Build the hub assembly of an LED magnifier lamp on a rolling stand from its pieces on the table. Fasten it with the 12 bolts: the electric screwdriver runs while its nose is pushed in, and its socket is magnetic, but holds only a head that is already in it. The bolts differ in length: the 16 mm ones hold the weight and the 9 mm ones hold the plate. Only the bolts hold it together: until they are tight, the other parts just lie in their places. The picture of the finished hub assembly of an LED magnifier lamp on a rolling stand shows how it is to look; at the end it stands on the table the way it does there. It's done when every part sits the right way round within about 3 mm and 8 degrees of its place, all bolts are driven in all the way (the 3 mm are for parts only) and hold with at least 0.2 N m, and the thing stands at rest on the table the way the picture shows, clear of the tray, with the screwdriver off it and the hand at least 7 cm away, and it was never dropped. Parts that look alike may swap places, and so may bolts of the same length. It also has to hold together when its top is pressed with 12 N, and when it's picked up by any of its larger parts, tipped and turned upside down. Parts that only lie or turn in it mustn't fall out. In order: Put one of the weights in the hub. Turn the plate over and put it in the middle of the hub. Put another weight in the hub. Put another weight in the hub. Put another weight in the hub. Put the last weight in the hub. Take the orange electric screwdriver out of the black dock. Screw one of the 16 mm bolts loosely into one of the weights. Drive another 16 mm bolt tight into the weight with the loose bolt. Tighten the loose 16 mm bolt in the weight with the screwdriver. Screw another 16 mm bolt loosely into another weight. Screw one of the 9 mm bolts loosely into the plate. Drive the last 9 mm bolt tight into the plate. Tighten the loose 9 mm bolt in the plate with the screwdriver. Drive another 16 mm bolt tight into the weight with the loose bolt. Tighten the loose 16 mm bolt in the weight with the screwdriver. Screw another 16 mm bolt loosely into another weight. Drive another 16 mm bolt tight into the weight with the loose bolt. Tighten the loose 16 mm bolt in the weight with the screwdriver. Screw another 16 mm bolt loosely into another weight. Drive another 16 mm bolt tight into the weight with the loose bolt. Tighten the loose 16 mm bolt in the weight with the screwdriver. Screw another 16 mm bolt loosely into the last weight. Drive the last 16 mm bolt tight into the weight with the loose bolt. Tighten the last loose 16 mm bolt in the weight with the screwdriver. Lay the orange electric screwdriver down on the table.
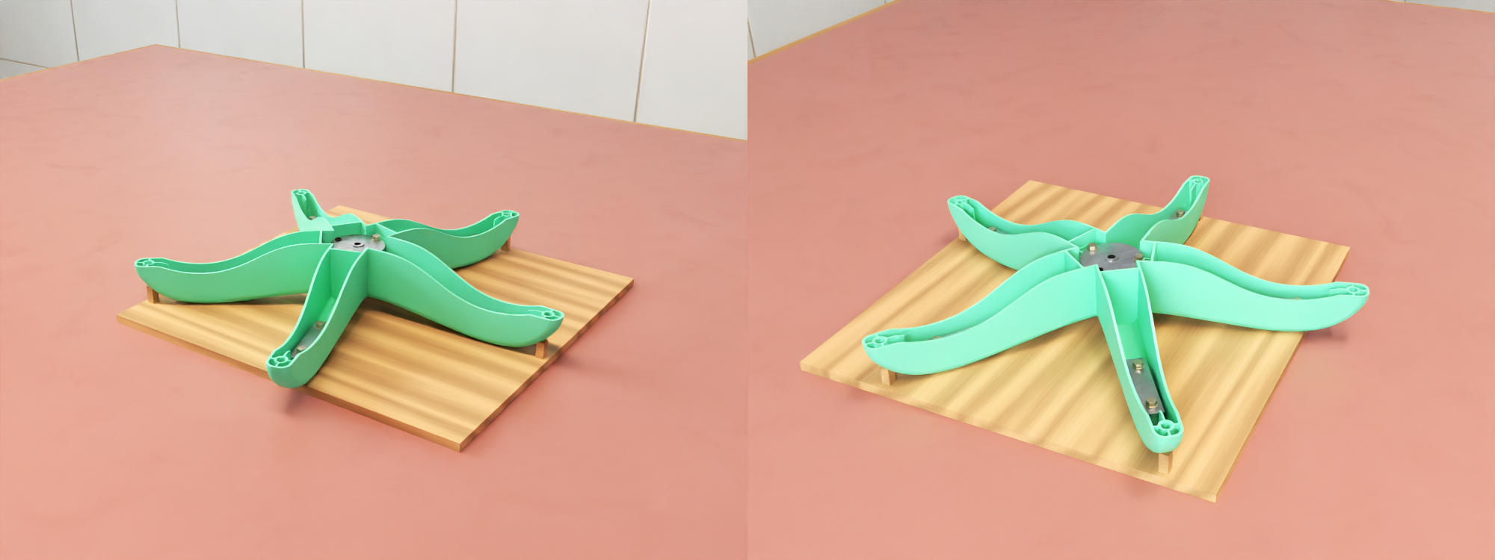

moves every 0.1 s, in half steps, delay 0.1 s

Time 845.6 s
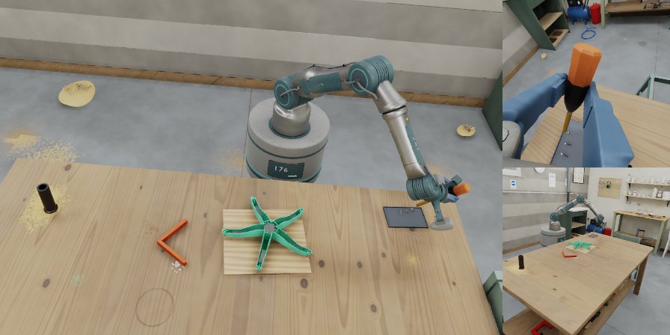C545 R692782515572557540518540410031e601686550

R474474526488482468500
R471474525488484467500
R467476525487488467500
R464476523487492468500
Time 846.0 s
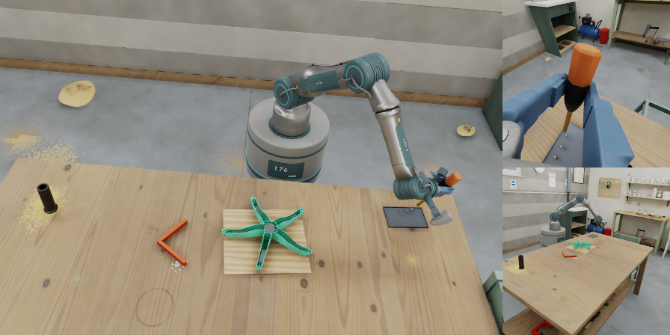C545 R687777520578544545537526411031e597684550

R464482523486494469500
R466488520489496472500
R471494518491496476500
R478506513493498485500
